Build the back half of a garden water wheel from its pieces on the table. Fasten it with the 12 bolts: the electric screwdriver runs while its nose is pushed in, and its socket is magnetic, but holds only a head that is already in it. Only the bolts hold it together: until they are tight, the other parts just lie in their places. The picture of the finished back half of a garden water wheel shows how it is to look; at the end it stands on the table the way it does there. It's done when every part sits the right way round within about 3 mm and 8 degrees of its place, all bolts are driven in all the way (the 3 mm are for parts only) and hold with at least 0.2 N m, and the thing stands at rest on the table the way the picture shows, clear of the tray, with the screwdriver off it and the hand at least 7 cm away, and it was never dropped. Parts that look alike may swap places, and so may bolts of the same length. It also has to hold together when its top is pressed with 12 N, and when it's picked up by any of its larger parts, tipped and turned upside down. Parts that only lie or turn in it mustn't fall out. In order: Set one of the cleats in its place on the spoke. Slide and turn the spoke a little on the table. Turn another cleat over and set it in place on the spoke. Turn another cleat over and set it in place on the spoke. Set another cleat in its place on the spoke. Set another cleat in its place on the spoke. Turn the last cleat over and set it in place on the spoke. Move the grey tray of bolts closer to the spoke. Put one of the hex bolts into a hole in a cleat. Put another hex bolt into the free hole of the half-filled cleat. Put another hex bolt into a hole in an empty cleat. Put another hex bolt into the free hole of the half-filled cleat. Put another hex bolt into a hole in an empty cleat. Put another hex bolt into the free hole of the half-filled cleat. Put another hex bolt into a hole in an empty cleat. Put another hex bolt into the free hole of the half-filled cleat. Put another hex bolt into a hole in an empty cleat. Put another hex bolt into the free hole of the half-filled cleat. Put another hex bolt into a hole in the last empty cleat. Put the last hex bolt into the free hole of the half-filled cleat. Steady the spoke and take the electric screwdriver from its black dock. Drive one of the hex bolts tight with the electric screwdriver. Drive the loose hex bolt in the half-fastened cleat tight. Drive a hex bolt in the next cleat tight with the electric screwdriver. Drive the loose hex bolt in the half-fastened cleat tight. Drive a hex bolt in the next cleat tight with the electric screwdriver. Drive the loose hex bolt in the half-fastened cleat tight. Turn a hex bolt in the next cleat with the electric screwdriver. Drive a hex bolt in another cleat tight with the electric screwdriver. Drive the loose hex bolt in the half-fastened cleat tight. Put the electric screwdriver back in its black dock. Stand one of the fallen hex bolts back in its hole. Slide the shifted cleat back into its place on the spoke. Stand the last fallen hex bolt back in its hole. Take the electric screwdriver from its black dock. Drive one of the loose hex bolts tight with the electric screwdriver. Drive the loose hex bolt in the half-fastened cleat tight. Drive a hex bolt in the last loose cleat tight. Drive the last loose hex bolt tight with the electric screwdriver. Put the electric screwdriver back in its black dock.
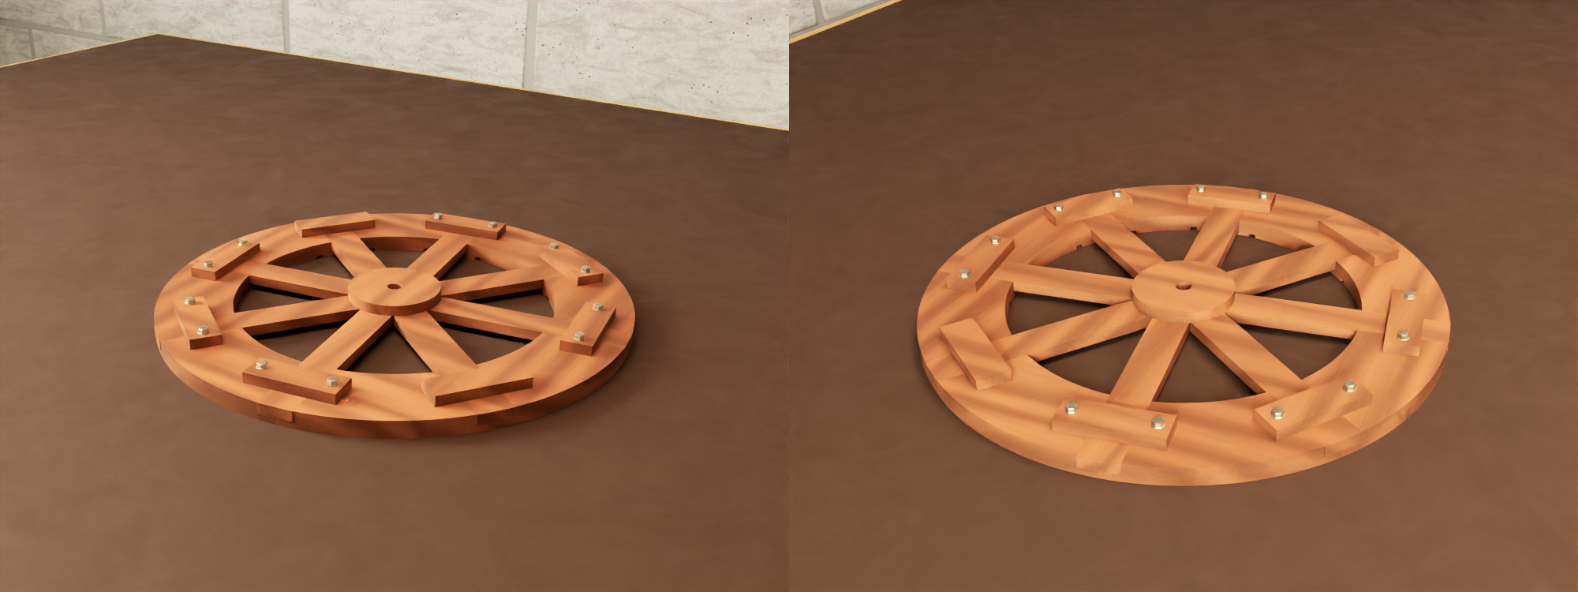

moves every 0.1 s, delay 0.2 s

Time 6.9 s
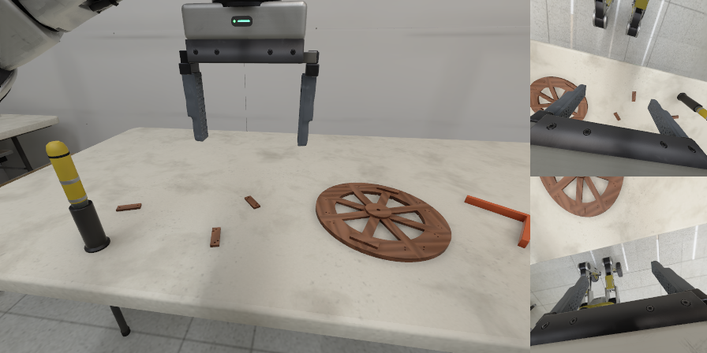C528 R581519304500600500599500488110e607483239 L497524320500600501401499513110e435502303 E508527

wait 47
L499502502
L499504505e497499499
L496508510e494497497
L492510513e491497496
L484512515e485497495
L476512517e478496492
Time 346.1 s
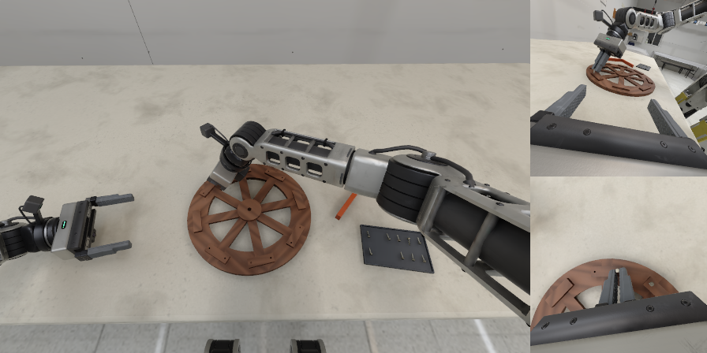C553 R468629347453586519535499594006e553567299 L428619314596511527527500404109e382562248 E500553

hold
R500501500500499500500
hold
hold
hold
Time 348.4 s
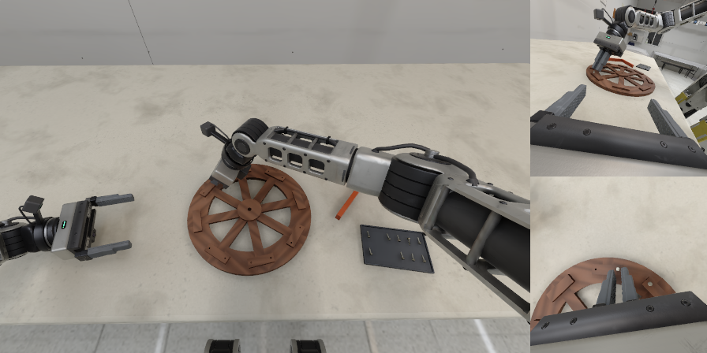C553 R469626347452586517532499595011e555566300 L428619314596511527527500404109e382562248 E500553

R500494500
hold
hold
hold
hold
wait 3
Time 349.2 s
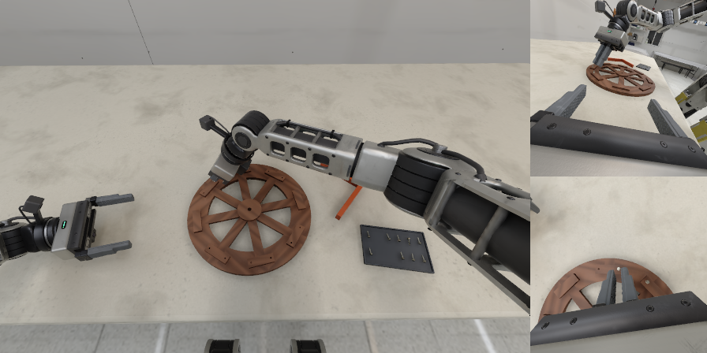C553 R469623347452586517532499595011e556565300 L428619314596511527527500404109e382562248 E500553

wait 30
R501498499500499500500
R504497498502498499500
R511495496504496498500
R518495492507494496500
R527494489511491493500e531493501
R534494487513488491500
R540496485515485489500
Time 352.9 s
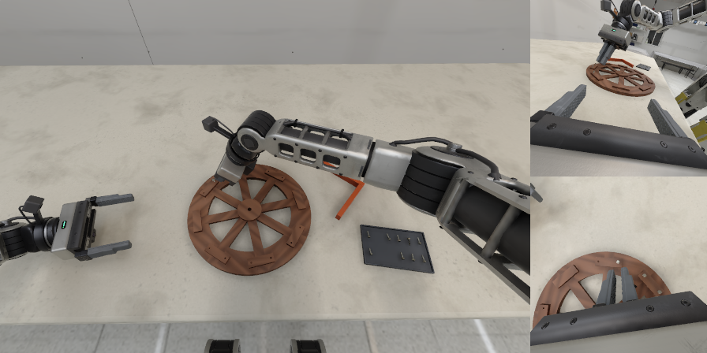C553 R475621344455587521524489596011e566563301 L428619314596511527527500404109e382562248 E500553

R543497483516483488500
R544495481516483487500
R545495480515484486500
R545496480515484485500
R545498481515483484500e533484489
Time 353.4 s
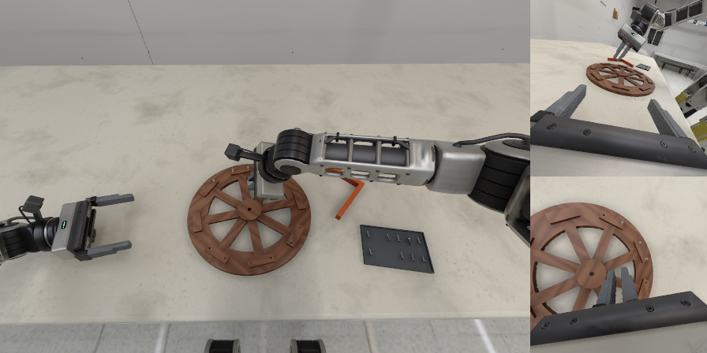C553 R501618334468587537486457589011e588558297 L428619314596511527527500404109e382562248 E500553

R545500481514483483500
R545501481513484483500
R545502480513484482500
R546502481513484482500
R545504481512485481500
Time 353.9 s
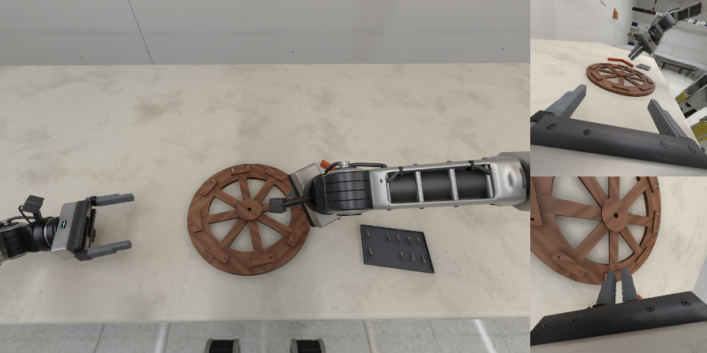C553 R523617324479584551449446567011e605551288 L428619314596511527527500404109e382562248 E500553

R544507481511486480500
R543508480511486480500e521492476
R544507480511486480500
R544507480510486479500e521497466
R542508480509487479500e521501460
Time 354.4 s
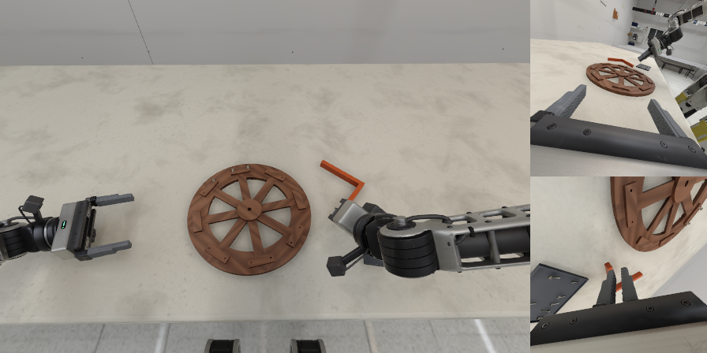C553 R551621312493574566413463533011e618546274 L428619314596511527527500404109e382562248 E500553

R540507482508488480500
R536506486507490482500e513496469
R529507489506492485500
R521507491504494489500
R512506495502497493500
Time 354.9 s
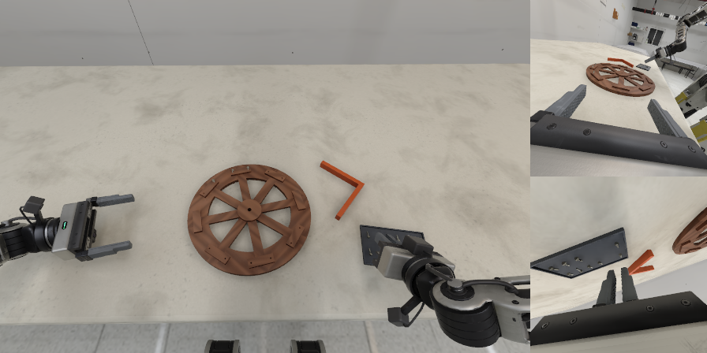C553 R571625303503565576401493510011e627546256 L428620314596511527527500404109e382563248 E500553

R506504499501499497500
R502502500
hold
hold
hold
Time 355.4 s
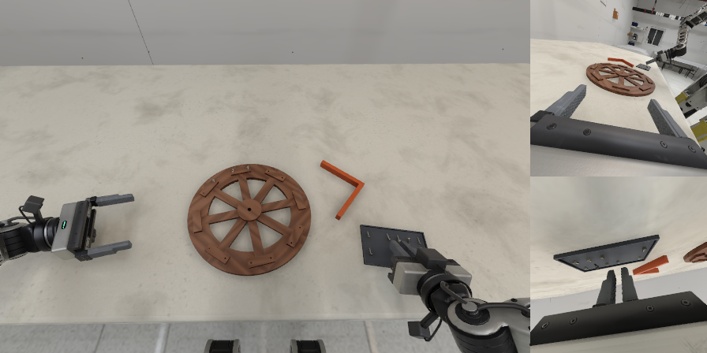C553 R575626302505563578400500507011e627545255 L428619314596511527527500404109e382562248 E500553

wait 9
R500501501
R500503503
R500505506500499500500
R500507510
R501508512500499500500
R502508511500499500500
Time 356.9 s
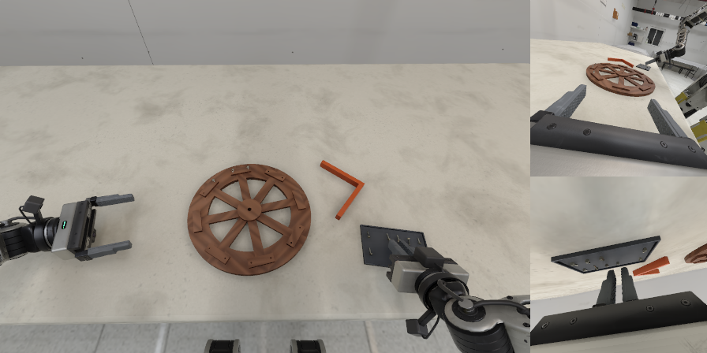C553 R575628304504563578400500506011e626546256 L428619314596511527527500404109e382562248 E500553

R501507509
R500506507
R500505505
R500504503
hold
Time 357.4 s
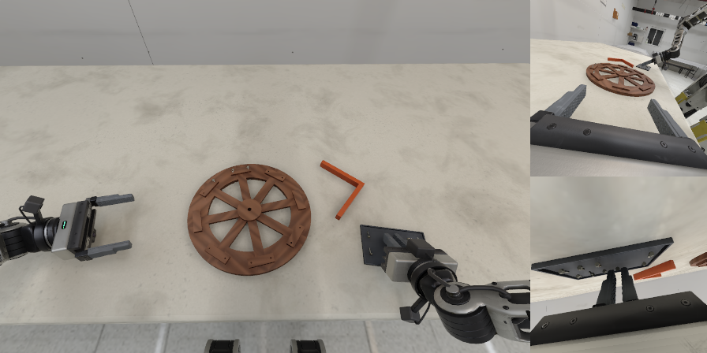C553 R575632309504563578400500505011e625548259 L428619314596511527527500404109e382562248 E500553

hold
R500501500500500500489
hold
hold
hold
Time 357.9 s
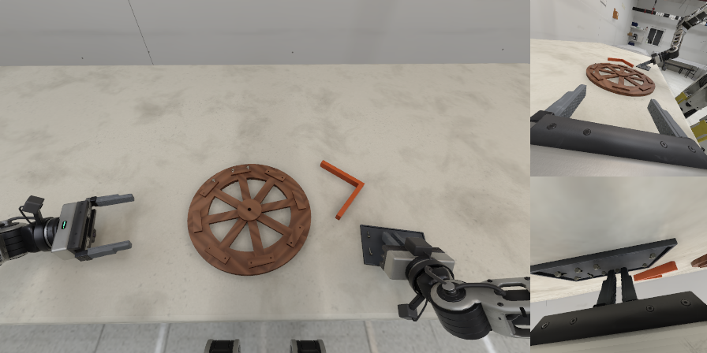C553 R575632310504562578400500505006e625548259 L428619314596511527527500404109e382562248 E500553

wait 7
R500500499
R499497499499500501500
R496493500499502504500
R490489503498504507500
R482487504497508512500
R474486505496511517500
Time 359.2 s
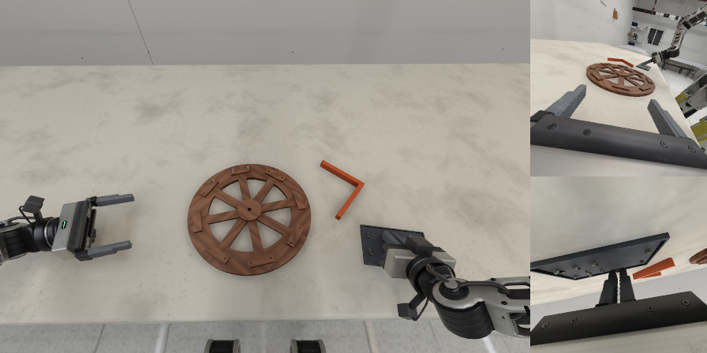C553 R573630310502564577400494508006e625547259 L428619314596511527527500404109e382562248 E500553

R465488508495513521500
R457491512493516523500
R452492514492517524500
R449492515492518524500
R448493514492519524500e472519531
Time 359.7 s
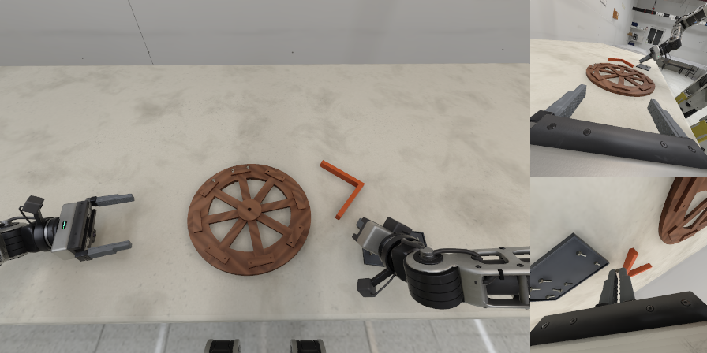C553 R550623316494573569420456540006e620553268 L428619314596511527527500404109e382562248 E500553

R447494511491519523500
R447494512490519522500
R448495513490519522500
R449497514490519522500
R450500513489520521500
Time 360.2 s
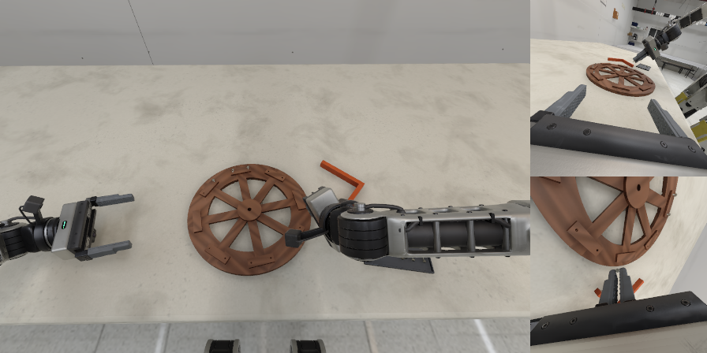C553 R523621322486579559459441570006e602564283 L428619314596511527527500404109e382562248 E500553

R451502512488521520500
R451503513488521520500e460517509
R451504514488521519500
R451503515487521518500
R451502513486521518500
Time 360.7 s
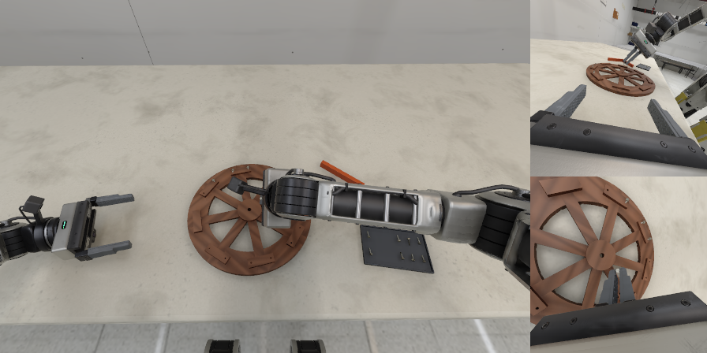C553 R496622330476584548513454588006e580575288 L428619314596511527527500404109e382562248 E500553

R450502511486521517500
R453505509487520516500
R458509508487519514500
R468510507489516511500
R477508505492512508500
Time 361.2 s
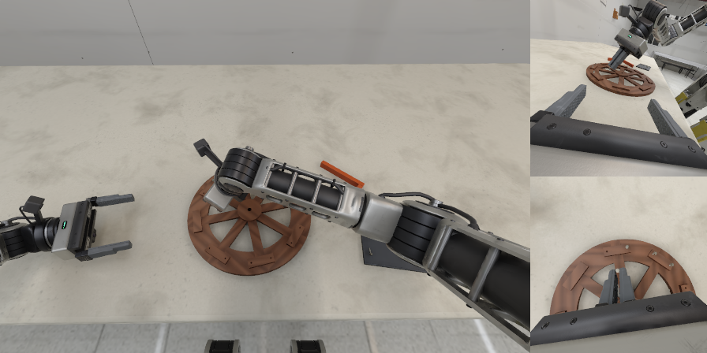C553 R467625336465587535560492580006e554581287 L428619314596511527527500404109e382562248 E500553

R487507504495508505500
R495505502498504503500
R499503501
hold
R500501501500500500500
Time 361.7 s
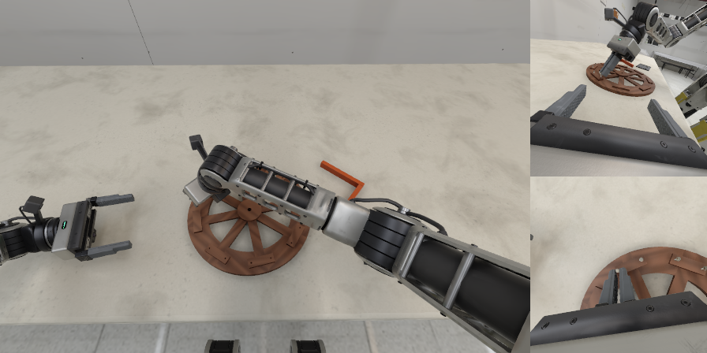C553 R462628337462587533568502573006e547581286 L428619314596511527527500404109e382562248 E500553

R500500500
hold
hold
hold
hold
hold
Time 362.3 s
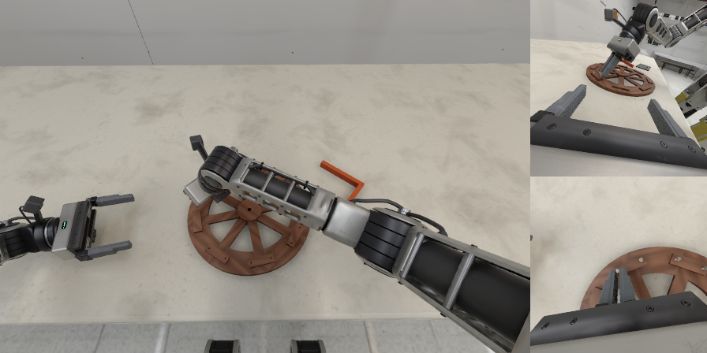C553 R462628337462587533568502573006e547581286 L428619314596511527527500404109e382562248 E500553

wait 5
R500500501
R500501501
R499501501
R499501500500501500500
R500501500
R500502500500502500500
R500502500500502500500
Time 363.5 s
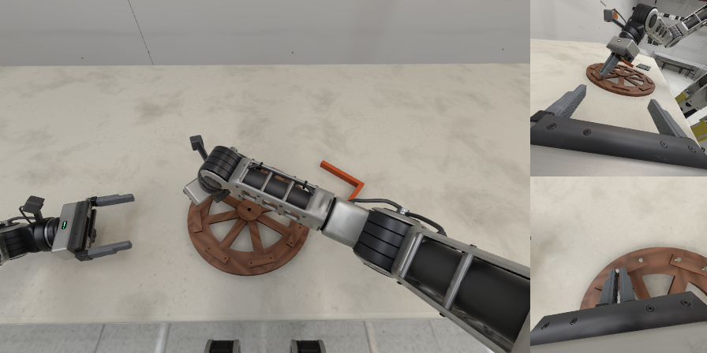C553 R462628337463587533569502572006e547581285 L428619314596511527527500404109e382562248 E500553

R499501500500502500500
R499500500500503500500
R500500500500504500500
R500500500500503500500
R500500500500503500500
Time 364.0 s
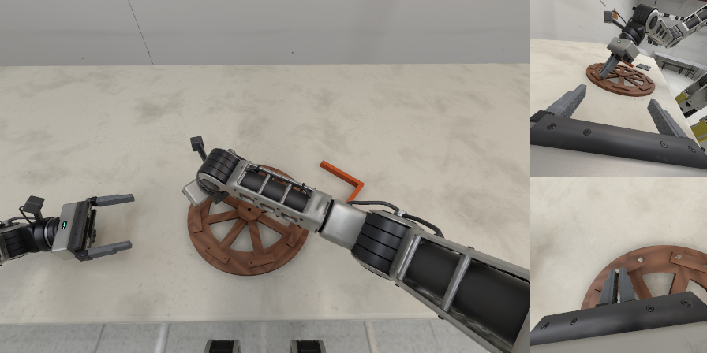C553 R462629337465587535573502569006e546582285 L428619314596511527527500404109e382562248 E500553

R500500500500503500500
R500501500500503500500
R500501500500503500500
R500500500500504500500
R500500500500504500500
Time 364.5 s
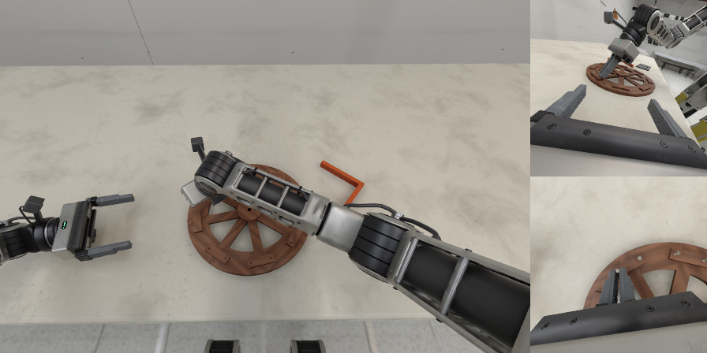C553 R462629337467587537577502564006e545582284 L428619314596511527527500404109e382562248 E500553

R500500500500503500500
R500501500500502500500
hold
R500501500500501500500
R500501500
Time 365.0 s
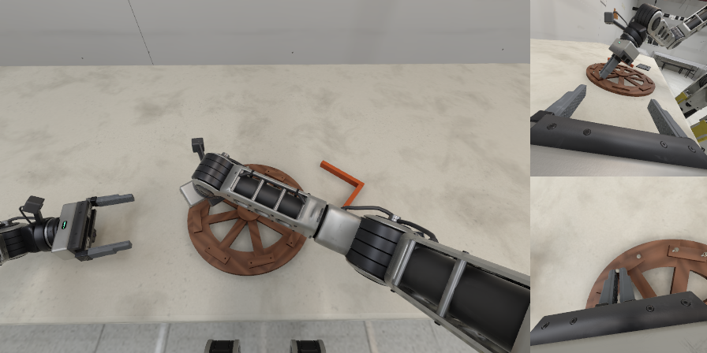C553 R462630337469587539580502560006e544583283 L428619314596511527527500404109e382562248 E500553

hold
hold
hold
hold
R500501500
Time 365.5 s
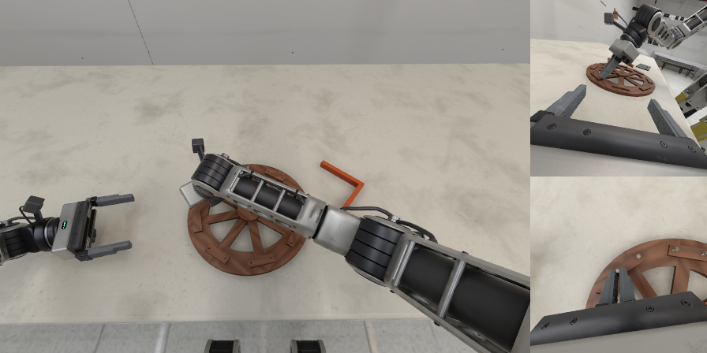C553 R462630337469587539580502560006e543583283 L428619314596511527527500404109e382562248 E500553

hold
R500502500
R500502500500500500514
R500502500500500500505
R500501500
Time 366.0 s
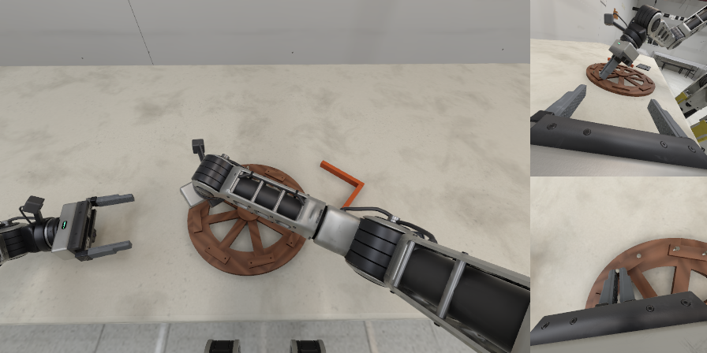C553 R462630337469587539580502560019e543583283 L428619314596511527527500404109e382562248 E500553

hold
hold
R500499500
R500497499
R501494499
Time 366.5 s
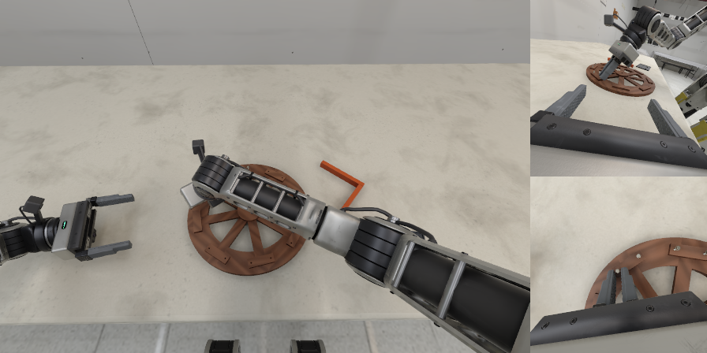C553 R462630337469587539580502560011e543583283 L428619314596511527527500404109e382562248 E500553

R501491500e503497505
R501489500
R502489499
R502491499
R501494499
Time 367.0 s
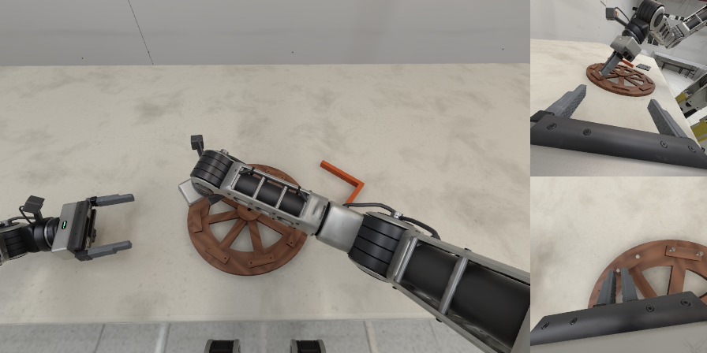C553 R463626337469587539580502560011e545582284 L428619314596511527527500404109e382562248 E500553

hold
hold
R500500500
hold
hold
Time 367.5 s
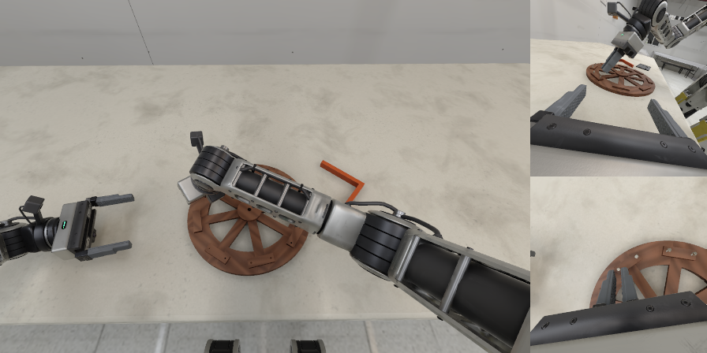C553 R463624337469587539580502560011e545582285 L428619314596511527527500404109e382562248 E500553

hold
hold
hold
hold
hold
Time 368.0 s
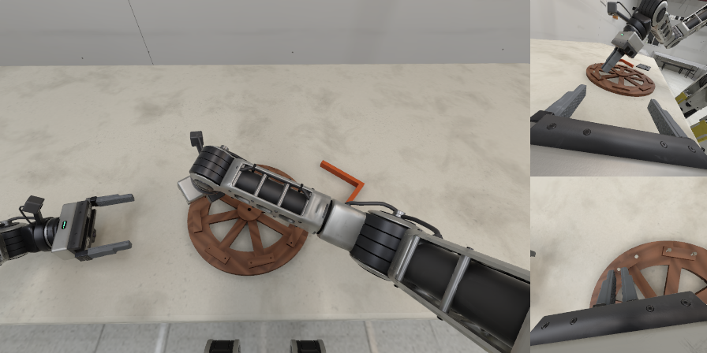C553 R463624337469587539580502560011e545582285 L428619314596511527527500404109e382562248 E500553

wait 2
R501498499500499499500
R504496498501498498500
R511495497504495496500
R520495495506491494500
R530494492508486490500
R537494488510482487500
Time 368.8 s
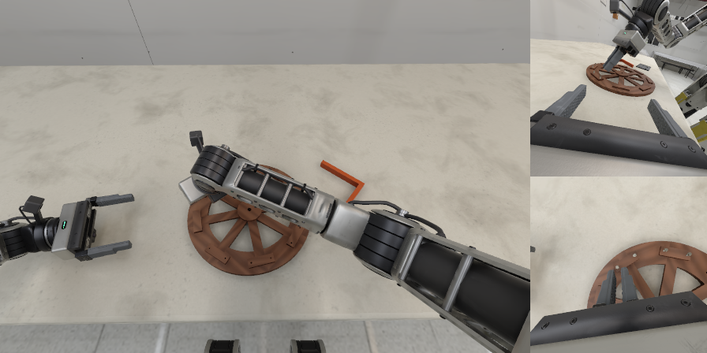C553 R466622335470587541576496565011e550582285 L428619314596511527527500404109e382562248 E500553

R543495486511480484500
R548496486512478482500
R550496486512477481500e549485504
R551496485512477480500
R552496487511477480500
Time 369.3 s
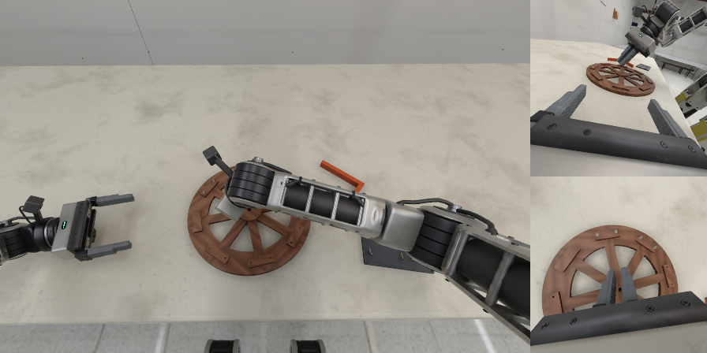C553 R492619328479584550538460583011e574579287 L428619314596511527527500404109e382562248 E500553

R552498487510478479500
R551500485510478478500
R550500483510478478500
R550501484509479478500
R549503485508480477500e535476485
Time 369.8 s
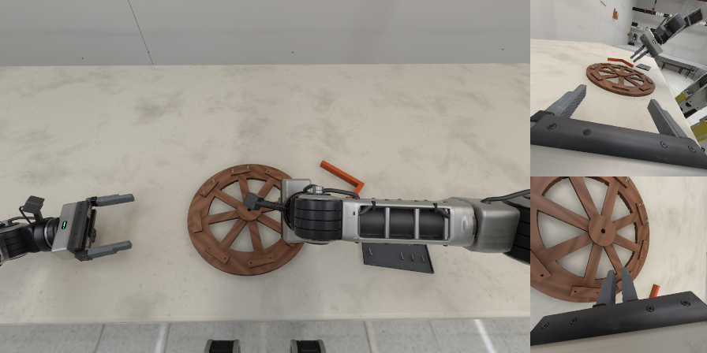C553 R517618320487580559487440579011e598568283 L428619314596511527527500404109e382562248 E500553

R549505486508480477500
R550507486507480476500
R550507485507480476500
R549506484506481476500
R549507484506482475500
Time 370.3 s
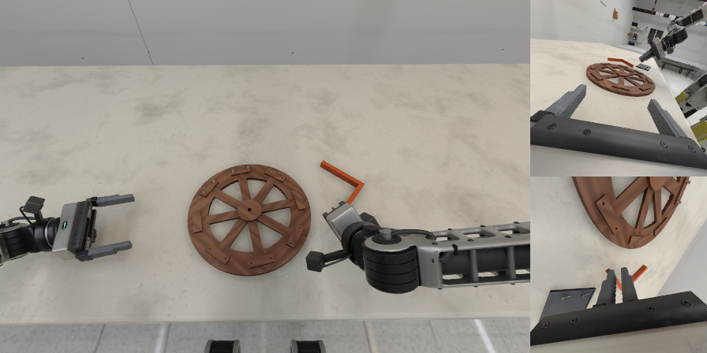C553 R545620312497574568434448554011e617555271 L428620314596511527527500404109e382563248 E500553

R548508486506482475500
R546509487505483476500
R541509488504486478500
R532508491503489482500
R523506494501492487500
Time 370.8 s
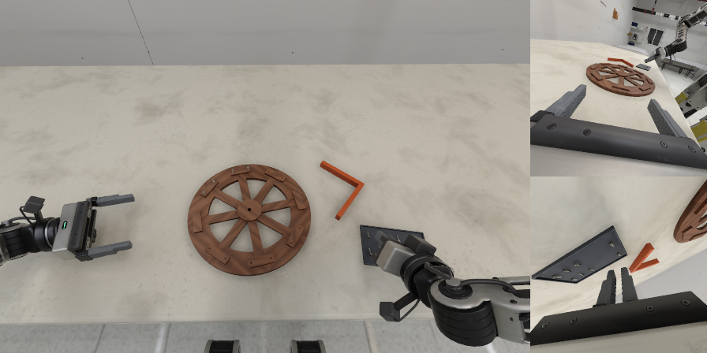C553 R573625303505565576403486519011e627545255 L428620314596511527527500404109e382563248 E500553

R513505496501495492500
R506504499501498496500
R502502500
hold
hold
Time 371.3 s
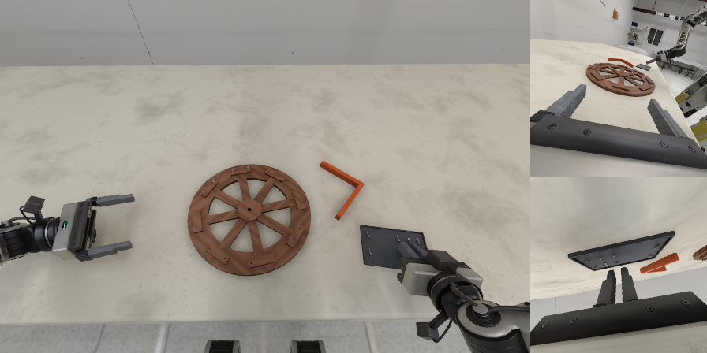C553 R580627302508563578400500510011e628543252 L428620314596511527527500404109e382563248 E500553

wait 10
R500500501
R500501502
R501504505
R501507508500499500500
R501508510
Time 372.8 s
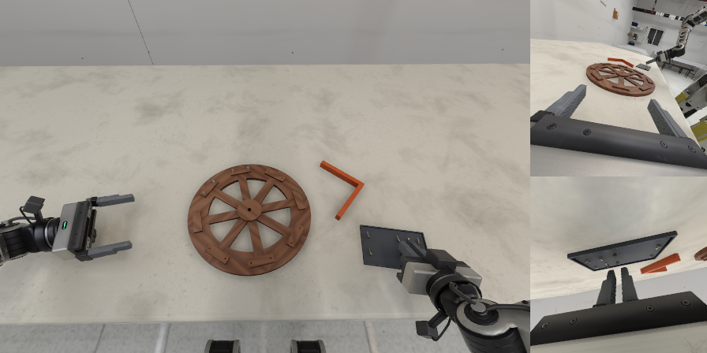C553 R581628303507563578400500510011e628544253 L428620314596511527527500404109e382563248 E500553

R502508510
R501508509
R501506507
R500504504
R500503503
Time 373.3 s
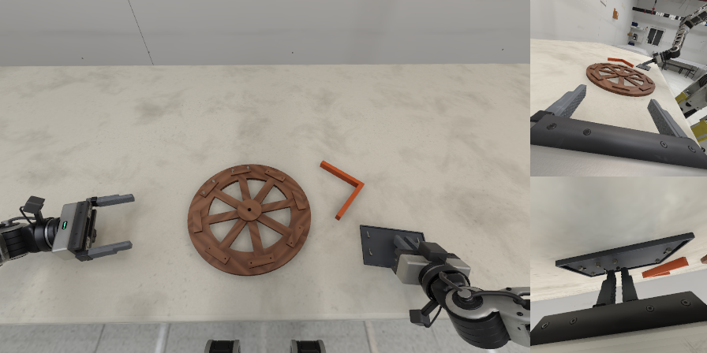C553 R581632308507563578400500509011e627546256 L428620314596511527527500404109e382563248 E500553

hold
hold
R500501500500500500489
hold
hold
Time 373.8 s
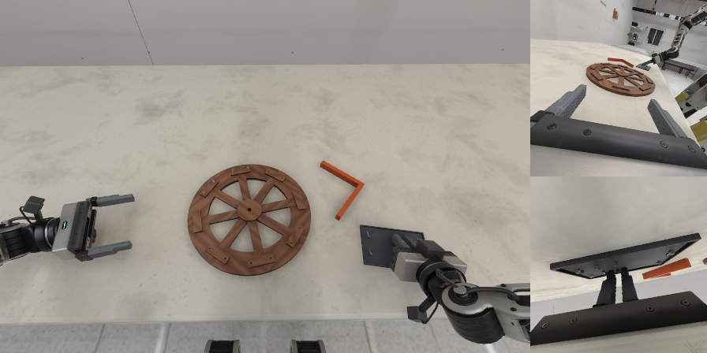C553 R581633309507562578400500509006e626546256 L428620314596511527527500404109e382563248 E500553

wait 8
R500500500
R500498500499500500500
R497494500498500501500
R492490500496501503500
R484487500494502505500
R475486501491503506500
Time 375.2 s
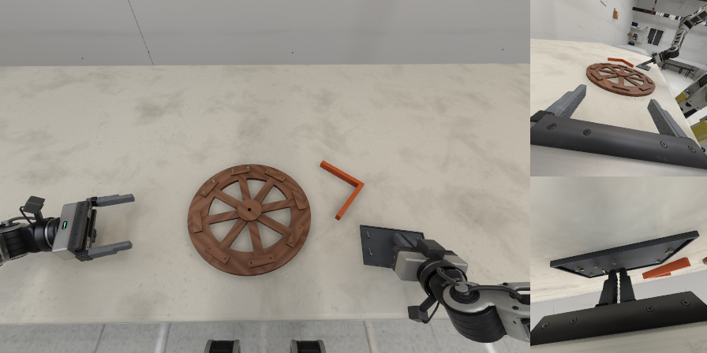C553 R580630308506565576400498510006e627545255 L428620314596511527527500404109e382563248 E500553

R466486499488503508500
R457488497486503510500
R453490496485504510500
R452492497484505509500
R451493497483506509500e476508541
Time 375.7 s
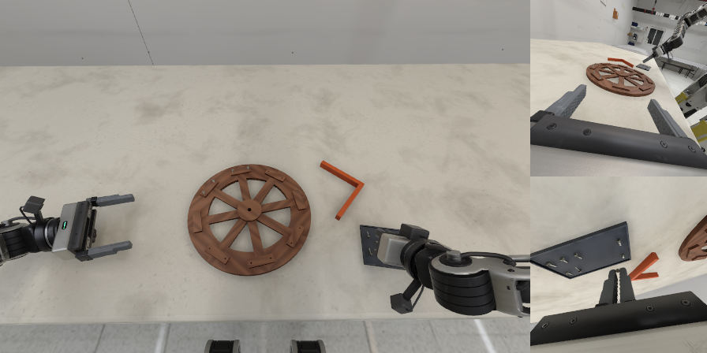C553 R560623307499581559403485518006e624546265 L428620314596511527527500404109e382563248 E500553

R450493497483506509500
R450493497483506509500
R449495497483506508500
R450497497483506508500
R452499495483506508500
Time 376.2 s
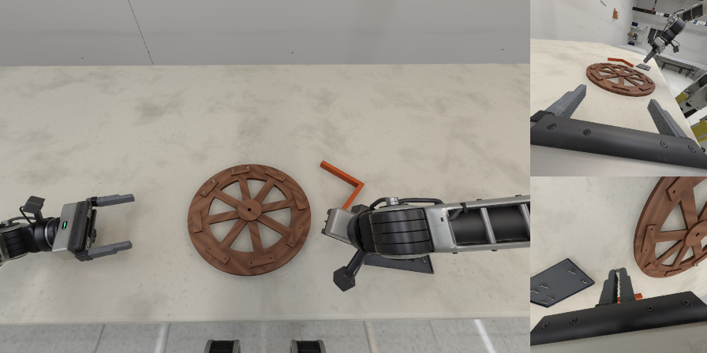C553 R535620306490593534408478533006e608551286 L428620314596511527527500404109e382563248 E500553

R453500495483506507500
R452502495483506506500
R451503496482506506500e462510518
R451503498482506506500
R452503499483506506500
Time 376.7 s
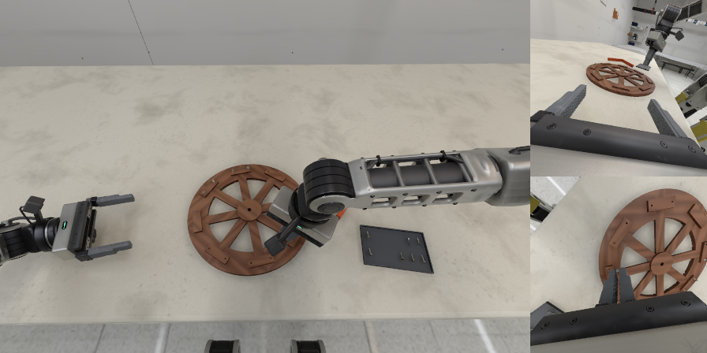C553 R507620304480598504416481550006e588557298 L428620314596511527527500404109e382563248 E500553

R451503497483507505500
R453504497483506504500
R459507499484505503500
R468509499487504503500
R477509500491504502500
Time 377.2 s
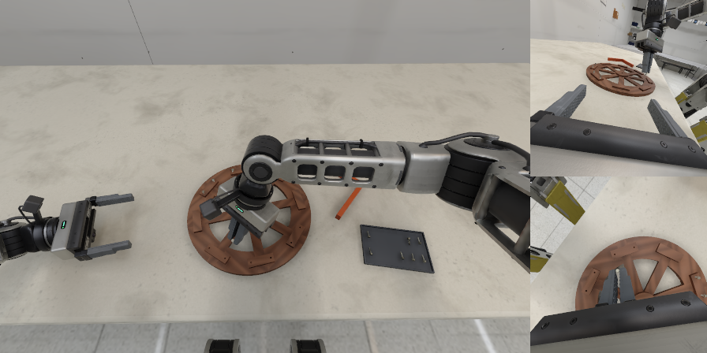C553 R481622302470592474424493564006e565563301 L428619314596511527527500404109e382562248 E500553

R485508500494503501500
R493506500497501501500
R498505500499500500500
hold
R500501500500500500500
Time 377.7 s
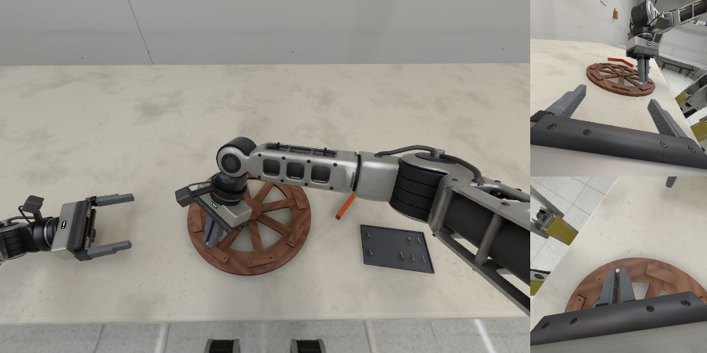C553 R472626302466587463427500568006e557567299 L428619314596511527527500404109e382562248 E500553

hold
hold
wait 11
R500500499
hold
R500501499
